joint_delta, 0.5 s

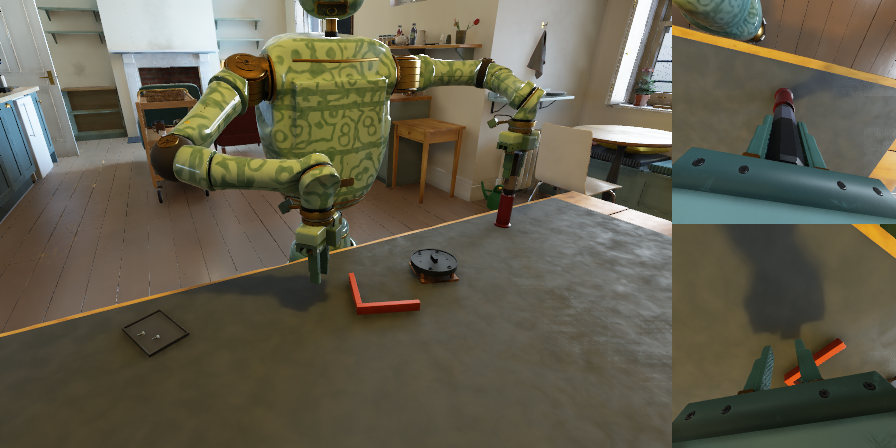R joints 63 47 -73 106 98 -106 50, 448 -224 828, 0 0 -100, -64 77 0, 31. L joints 99 90 -102 118 115 -97 57, 362 440 926, -1 0 -100, 3 100 0, 32. Torso joints 310. Base. Camera 1074 -507 1252, -81 42 -41, 46 89 -1

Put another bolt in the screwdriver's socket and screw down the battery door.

R476630525503507573723500 L500500500500497501501468
